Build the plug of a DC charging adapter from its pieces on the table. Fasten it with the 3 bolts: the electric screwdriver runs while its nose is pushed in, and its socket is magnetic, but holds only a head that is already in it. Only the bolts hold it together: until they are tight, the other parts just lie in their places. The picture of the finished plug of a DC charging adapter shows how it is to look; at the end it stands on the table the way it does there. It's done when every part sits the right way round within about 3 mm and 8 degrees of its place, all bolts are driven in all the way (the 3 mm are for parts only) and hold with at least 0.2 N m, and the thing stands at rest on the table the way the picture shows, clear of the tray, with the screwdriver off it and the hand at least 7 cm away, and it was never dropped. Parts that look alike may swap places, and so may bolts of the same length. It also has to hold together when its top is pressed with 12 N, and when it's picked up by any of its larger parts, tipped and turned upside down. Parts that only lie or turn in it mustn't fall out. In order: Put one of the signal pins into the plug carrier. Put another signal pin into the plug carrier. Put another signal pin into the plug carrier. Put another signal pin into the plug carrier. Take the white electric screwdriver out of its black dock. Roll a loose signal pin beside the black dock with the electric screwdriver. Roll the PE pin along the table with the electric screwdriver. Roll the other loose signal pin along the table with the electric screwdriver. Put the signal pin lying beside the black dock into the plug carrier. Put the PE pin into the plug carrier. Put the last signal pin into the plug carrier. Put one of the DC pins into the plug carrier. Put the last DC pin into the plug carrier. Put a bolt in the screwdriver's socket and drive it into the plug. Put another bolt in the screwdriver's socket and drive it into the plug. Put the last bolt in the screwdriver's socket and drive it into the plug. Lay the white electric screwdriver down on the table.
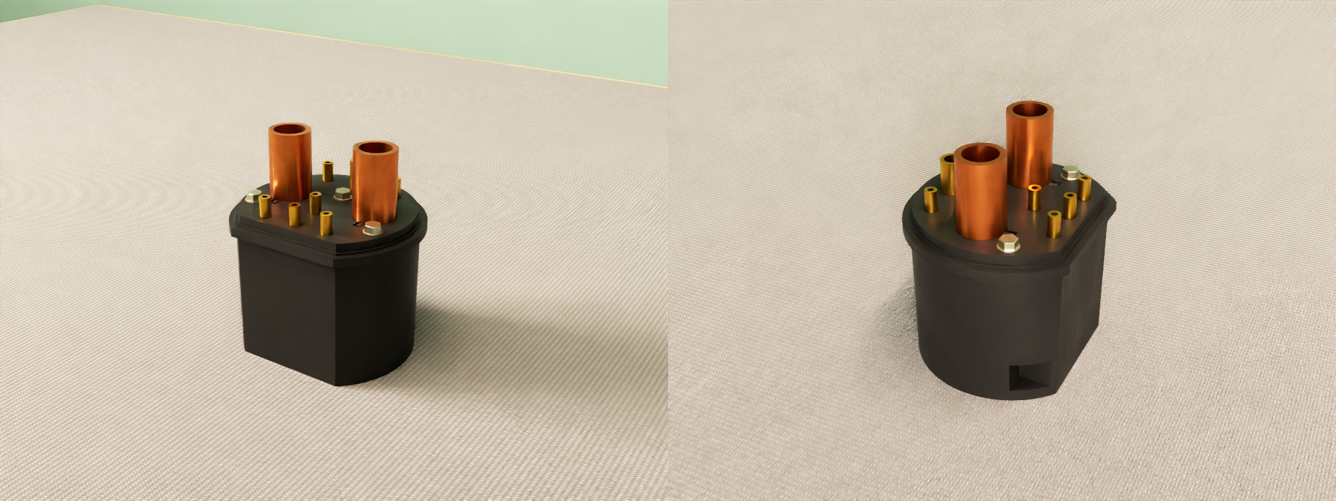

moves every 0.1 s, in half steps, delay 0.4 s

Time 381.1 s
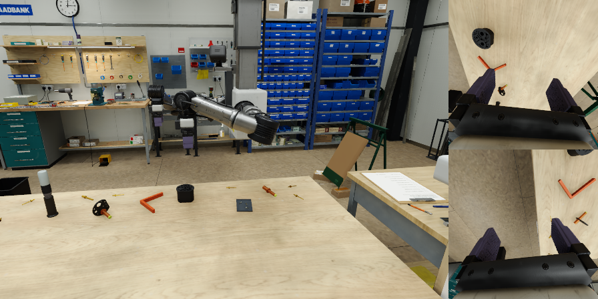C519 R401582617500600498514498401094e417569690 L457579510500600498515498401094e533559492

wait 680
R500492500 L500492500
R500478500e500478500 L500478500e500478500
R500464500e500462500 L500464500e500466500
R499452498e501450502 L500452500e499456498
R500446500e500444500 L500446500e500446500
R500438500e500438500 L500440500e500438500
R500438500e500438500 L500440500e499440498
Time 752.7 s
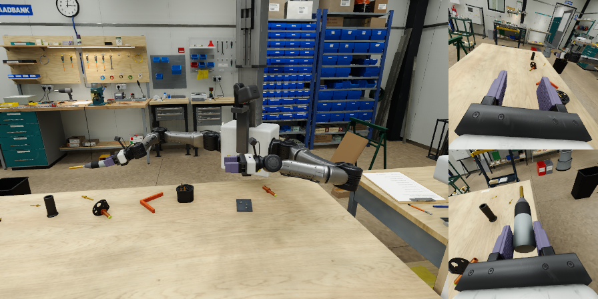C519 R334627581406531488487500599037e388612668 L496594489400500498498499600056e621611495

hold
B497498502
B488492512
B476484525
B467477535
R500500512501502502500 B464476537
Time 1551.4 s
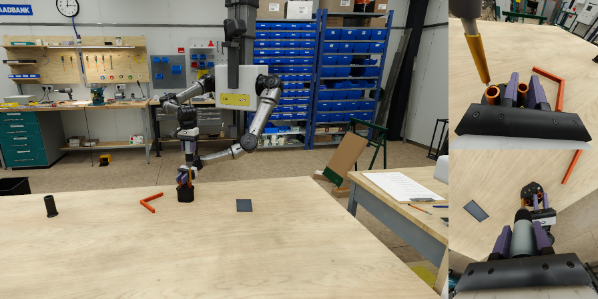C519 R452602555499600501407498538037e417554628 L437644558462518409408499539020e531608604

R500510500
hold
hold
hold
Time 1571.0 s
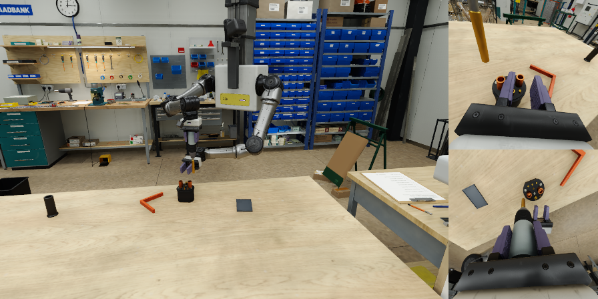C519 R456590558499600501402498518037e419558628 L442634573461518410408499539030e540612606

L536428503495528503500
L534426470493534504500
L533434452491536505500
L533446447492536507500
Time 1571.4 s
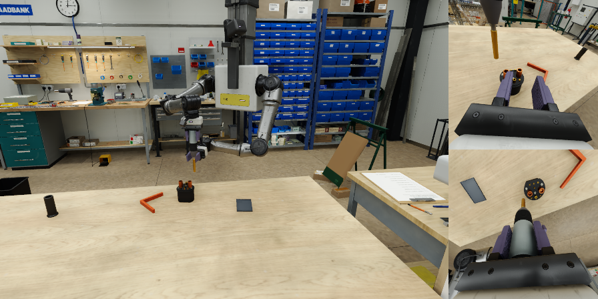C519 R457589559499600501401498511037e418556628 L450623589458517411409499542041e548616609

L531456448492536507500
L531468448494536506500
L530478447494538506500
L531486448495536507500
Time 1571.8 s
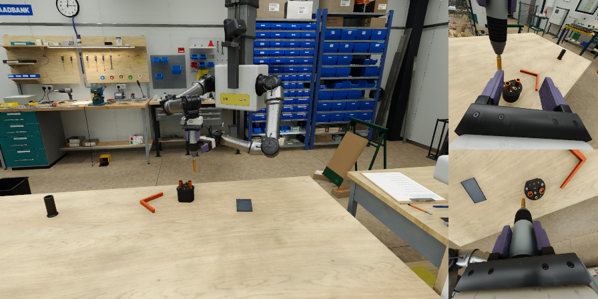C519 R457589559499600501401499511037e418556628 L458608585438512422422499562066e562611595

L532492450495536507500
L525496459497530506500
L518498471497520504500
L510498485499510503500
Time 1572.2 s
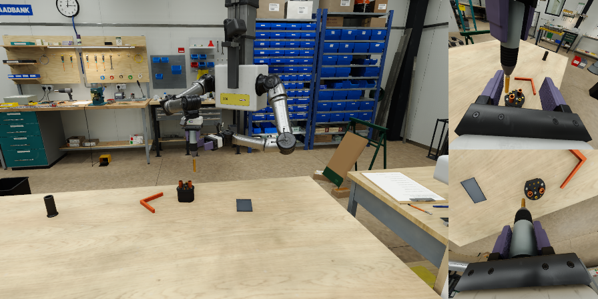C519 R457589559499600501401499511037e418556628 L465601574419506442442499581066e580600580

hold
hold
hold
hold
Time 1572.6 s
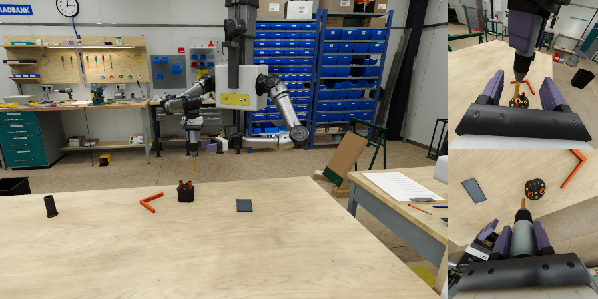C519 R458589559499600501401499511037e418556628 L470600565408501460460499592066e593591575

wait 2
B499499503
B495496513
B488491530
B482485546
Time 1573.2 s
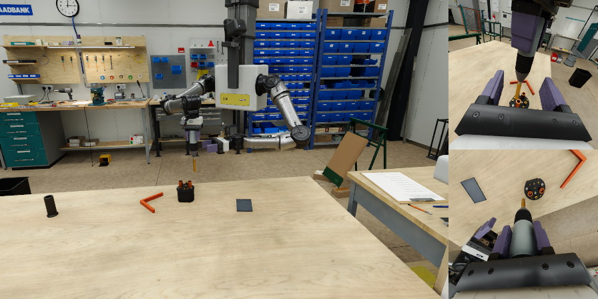C519 R457589559499600501401499511037e418556628 L471600564408500461461499592066e594591575

B477482558
B473482565
B471483566
B473485562
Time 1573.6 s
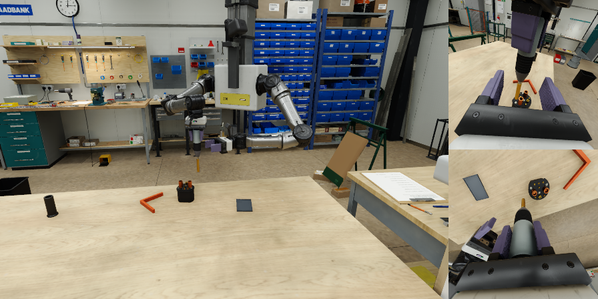C519 R464589559499600501400499505037e420556627 L477599565410500456456499590066e598591581

B477488552
B483493538
B490497520
hold
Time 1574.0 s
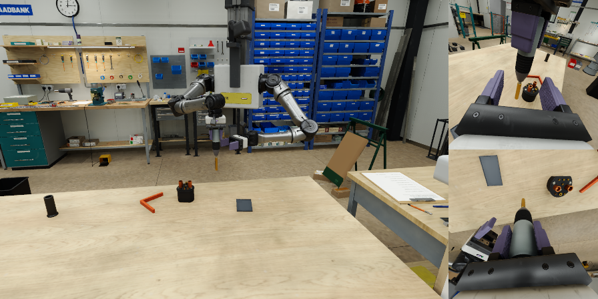C519 R488589564498600501401499486037e431556622 L500600573420500440440499580066e614591610

hold
hold
hold
hold
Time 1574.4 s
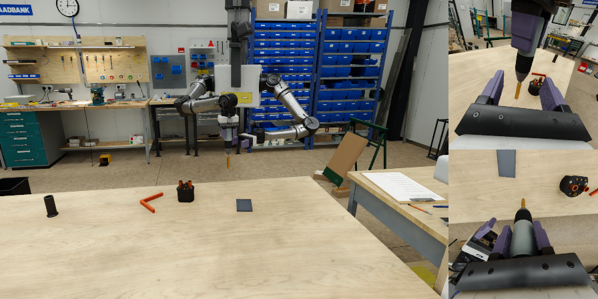C519 R501590569498600501403499477037e439556620 L511600579427500432432499573066e623591631

hold
R499496498
hold
hold
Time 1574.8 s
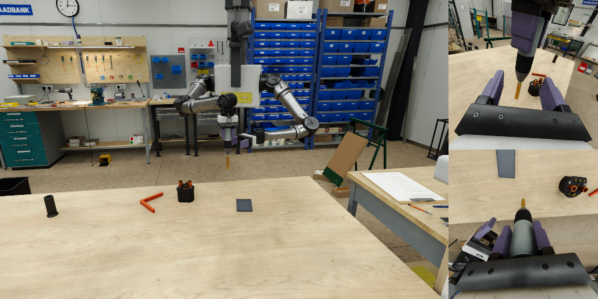C519 R500589568498600500403499477037e439556620 L511600578426500432432499574066e622591630

hold
hold
hold
hold
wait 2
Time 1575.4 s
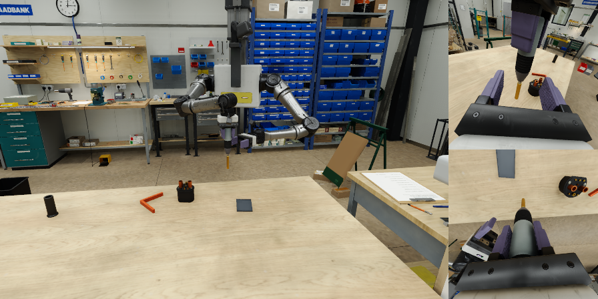C519 R500589568498600500403499477037e439556620 L510600578426500432432499574066e622591630

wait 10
L500500500500500500486
L494498494
L487498484
L474496473
L463496463
L460498461
L460500461
L465500467
L472498474
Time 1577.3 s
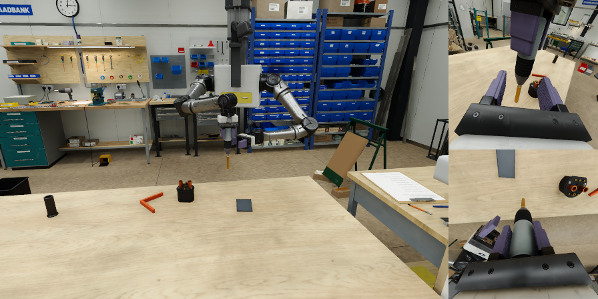C519 R500589568498600500403498477037e439556620 L508599575426500432432499574054e619591628

L483498486
L494500494
hold
L500500500500500500460
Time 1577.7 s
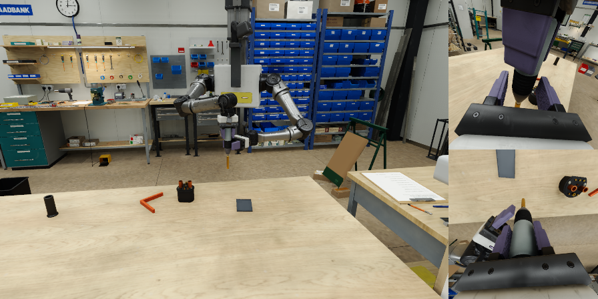C519 R500589568498600500403498477037e439556620 L499599567426500432432499574052e610592623

L500500500500500500460
L500500500500500500460
hold
hold
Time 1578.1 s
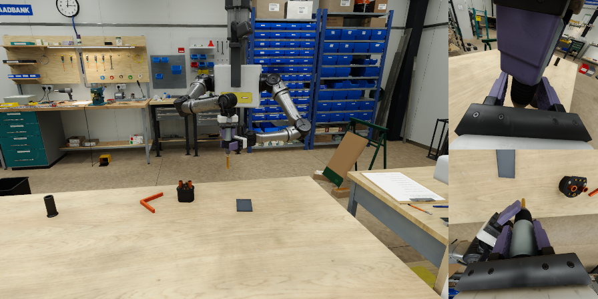C519 R500589568498600500403499477037e439556620 L497599566426500432432499574052e608592621

hold
hold
L500500500500500500460
L500500500500500500461
R500498500
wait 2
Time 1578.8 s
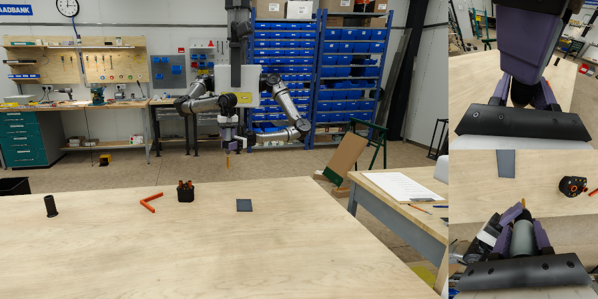C519 R500589568498600500403499477037e439556620 L497599566426500432432499574039e608592621

hold
L499498498
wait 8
R500500500500500500519
hold
hold
hold
hold
hold
hold
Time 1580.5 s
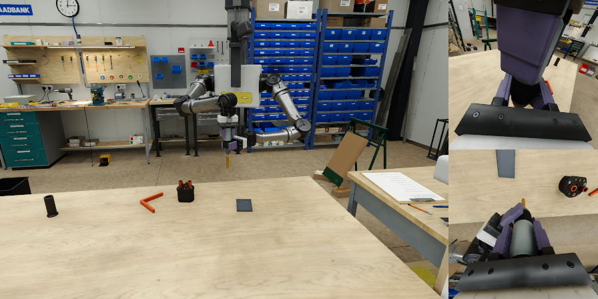C519 R500589569498600500403498477037e439556620 L497599566426500432432499574038e608592621

hold
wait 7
R502490499
R500476500e495476496
R499452498e492454490
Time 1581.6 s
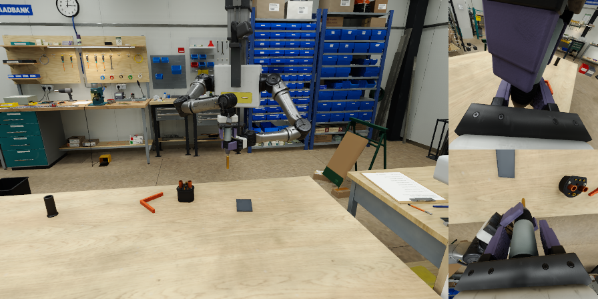C519 R500589569498600500403498477056e439556620 L497599566426500432432499574038e608592621

R499432498e491438489
R499424498e491432489
R499424498e493430492
R499440498e497444495
R499460498 Le501496502
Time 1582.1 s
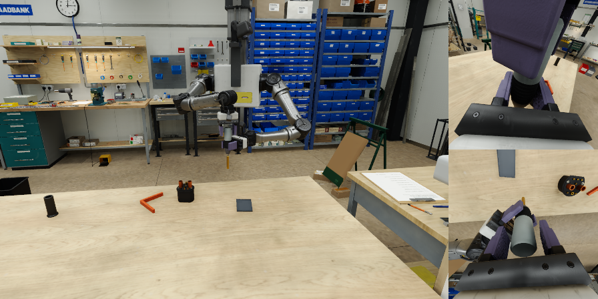C519 R500584569498600500403498477056e438551619 L497599566426500432432499574038e608591621

R500484500
hold
hold
hold
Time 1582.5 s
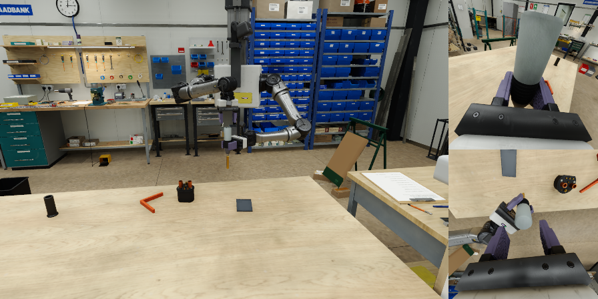C519 R500568568498600500403498477056e437537617 L497599565426500432432499574038e608592621

hold
hold
hold
hold
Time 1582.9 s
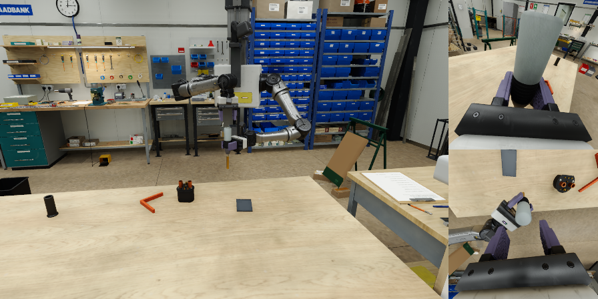C519 R500566568498600501403498477056e437535617 L497599566426500432432499574038e608591621

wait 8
L502498499
L508500498503496496500
L516504496506492494500
L527506492510484490500
L537508488517478486500
L543508487521476484500
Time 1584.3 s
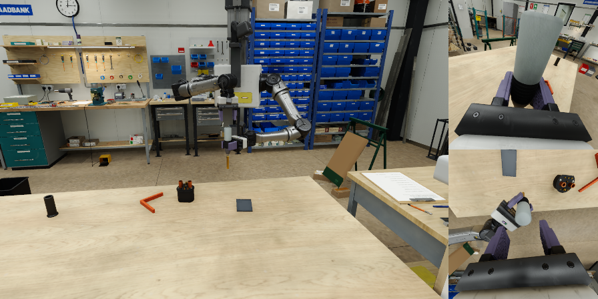C519 R500566568498600500403498477056e437535617 L497599565427501432432499573038e608591621

L547510490521476484500
L546510493522476486500
L546510493524474486500
L545508491524474486500
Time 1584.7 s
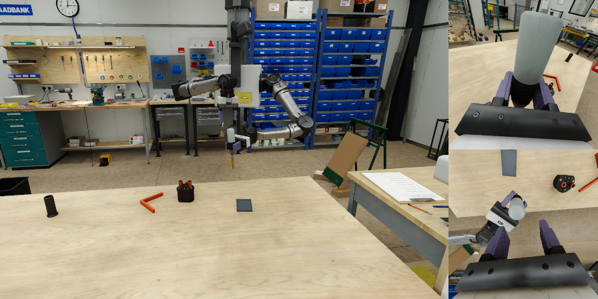C519 R500566568498600500403498477056e437535617 L503601564437514424423498564038e611587619

L547508490523476487500
L546510493524476489500
L547512494525474491500
L545514495526474493500
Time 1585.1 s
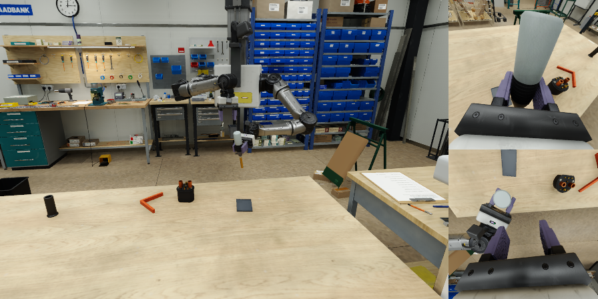C519 R500566568498600500403498477056e437535617 L514603562454534418412498548038e614582616

L544516493527474494500
L544520493525474495500
L547524494525476495500
L548528496526476497500
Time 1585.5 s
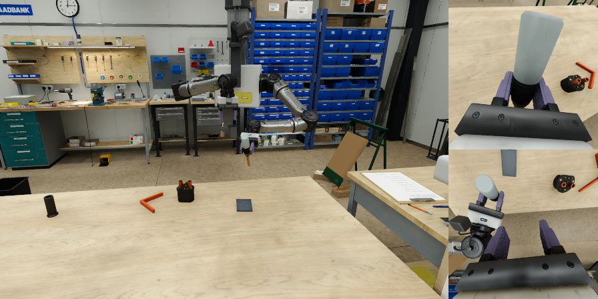C519 R500566568498600500403498477056e437535617 L524606561473552419405498530038e615578615

L547528499527474499500
L546532500527474499500
L543536499525476500500
L544542496526476501500
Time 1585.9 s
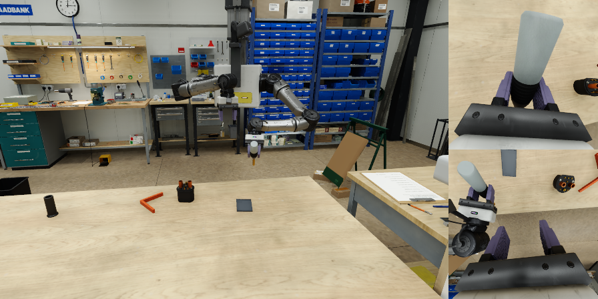C519 R500566568498600500403498477056e437535617 L534611559490568428401498512038e616577614

L542544497527474503500
L542544497525474504500
L542548497524476507500
L542550497524476507500
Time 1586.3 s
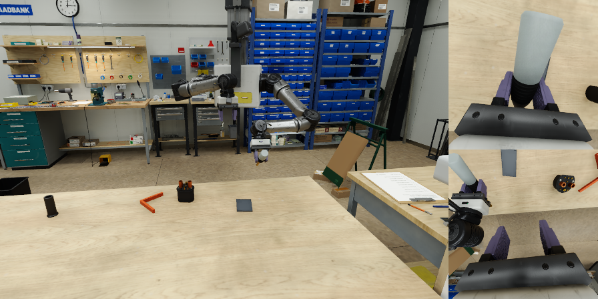C519 R500566568498600500403498477056e437535617 L543619559502582442400498492038e617577615

L542550497524474507500
L541548495524474510500
L542550497524476510500
L543548499523476512500
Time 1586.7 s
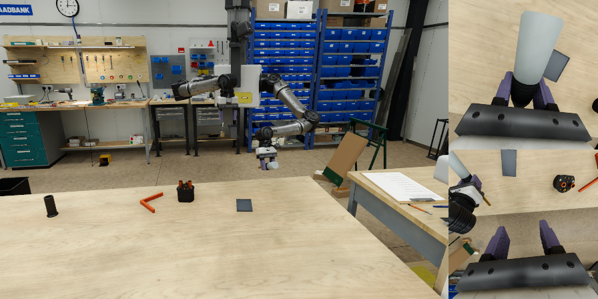C519 R500566568498600500403498477056e437535617 L552630558508592461404497473038e618579617

L540548498523476512500
L538552495520476512500
L531554494518478511500
L524554498512484509500
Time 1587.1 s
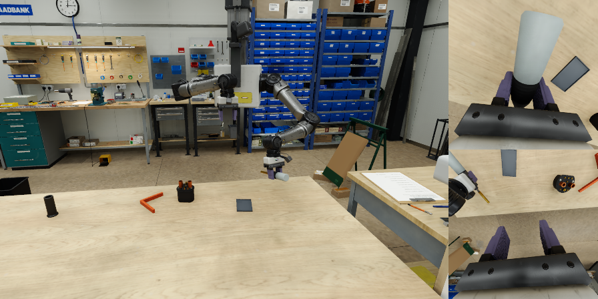C519 R500566568498600500403498477056e437535617 L561641557507598481411498455038e618582619

L516554500506492506500
L509554500502496503500
L502550499
L499540498
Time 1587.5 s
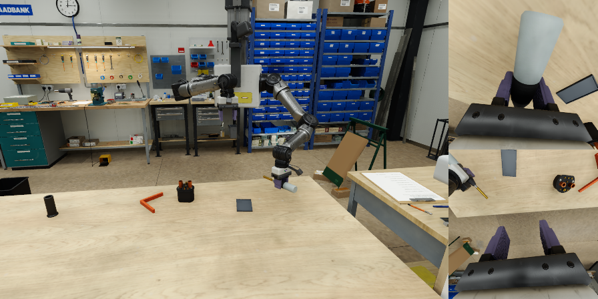C519 R500566568498600500403498477056e437535617 L569653556500600497420498440038e616585620

L502526499
L502510499
hold
hold
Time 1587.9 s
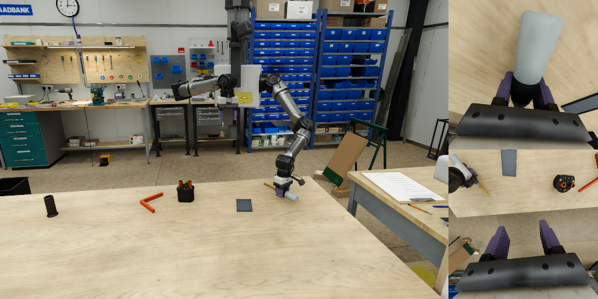C519 R500566568498600500403498477056e437535617 L570665556497600499422497437038e611589621

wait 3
L502498499
L500500500
L500502500
L499502498
L499502498
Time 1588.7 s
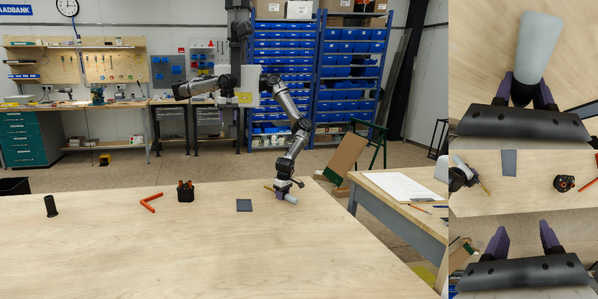C519 R500566568498600500403498477056e437535617 L571668556498600499422497438038e610590621

L499502498
L502504499
L502504499
L501504497
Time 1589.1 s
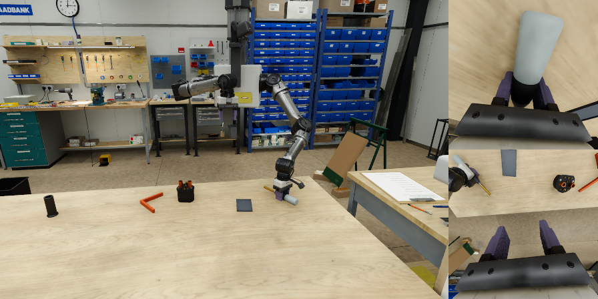C519 R500566568498600500403498477056e437535617 L571669556498600499422497438038e609591621

L499504498
L499500498
hold
hold
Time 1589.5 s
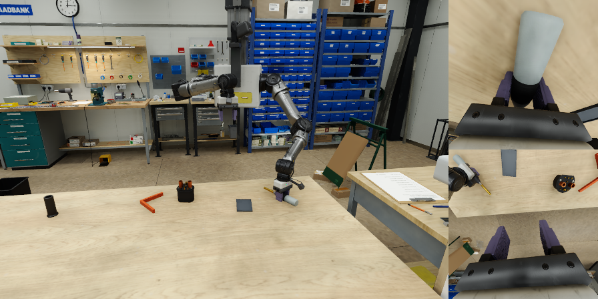C519 R500566568498600500403498477056e437535617 L571670556498600499422497437038e608591621

hold
hold
hold
hold
L500500500500500500514
L500500500500500500510
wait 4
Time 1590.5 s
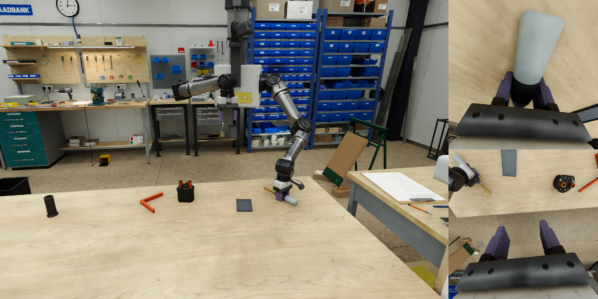C519 R500566568498600500403498477056e437535617 L571670556498600499422497437038e608591621

hold
hold
hold
hold
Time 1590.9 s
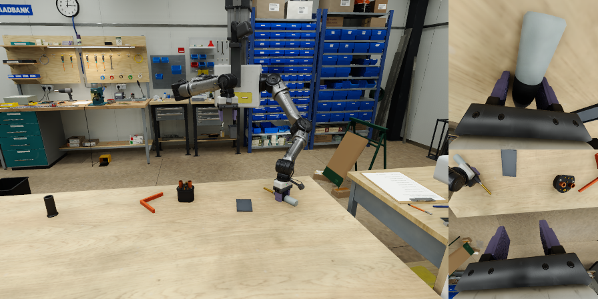C519 R500566568498600500403498477056e437535617 L571670556498600499422497437048e608591621

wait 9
L500494500
L501486497
L501470497
L500452500
L500436500
L499426498
L499424498
L499430498
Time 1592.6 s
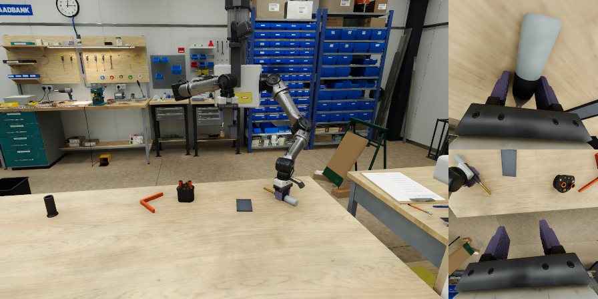C519 R500566568498600500403498477056e437535617 L571667556498600499422497438048e610590621

L500446500
L500464500
L501482502
hold
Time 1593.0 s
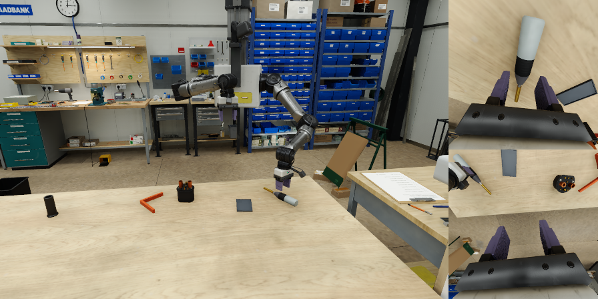C519 R500566568498600500403498477056e437535617 L570651556498600498422497437048e617585620

hold
hold
hold
hold
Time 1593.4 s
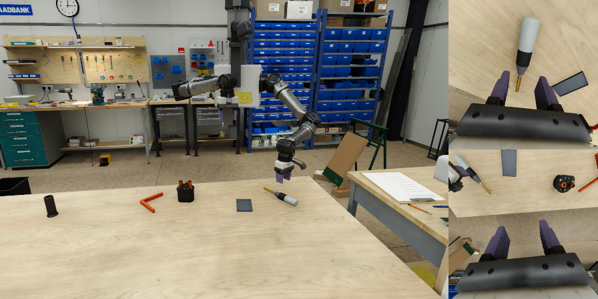C519 R500566568498600500403498477056e437535617 L570643556498600498422497437048e620582620

hold
hold
hold
hold
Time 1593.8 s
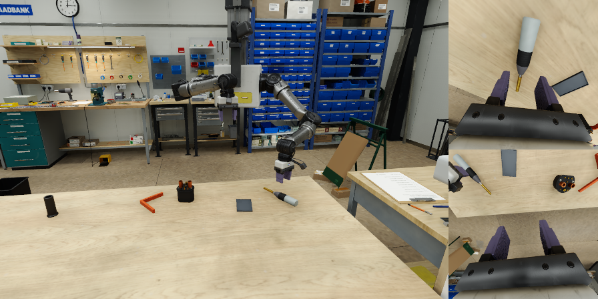C519 R500566568498600500403498477056e437535617 L571643556498600499422497437048e620582620

hold
hold
hold
hold
